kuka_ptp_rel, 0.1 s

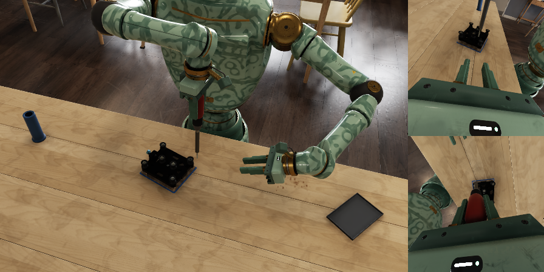R joints 124 0 -92 79 -106 113 -39, 467 67 283, 0 0 -100, 99 -15 0, 34. L joints 56 67 -62 97 -58 70 -110, 467 220 105, 0 -92 -40, -100 0 0, 29. Torso joints 238. Base. Camera 1168 294 917, -68 -20 -71, -30 95 2

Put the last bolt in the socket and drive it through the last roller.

R: PTP_REL {A1 0.26, A2 0.61, A3 -0.21, A4 1.16, A5 0.30, A6 -0.26, A7 -3.22}
R: GRIP(0.2)
L: PTP_REL {A1 0.50, A2 1.07, A3 -0.14, A4 0.61, A5 -1.38, A6 0.06, A7 0.98}
